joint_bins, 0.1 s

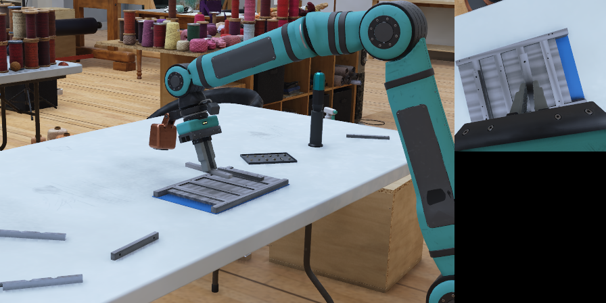R joints -3 16 96 3 89 8, 714 45 68, -37 4 -93, 9 100 0, 13. Base. Camera -322 1526 572, 54 -81 -25, -83 -56 2

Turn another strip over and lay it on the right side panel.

128 128 129 128 127 128 0 128 128 128
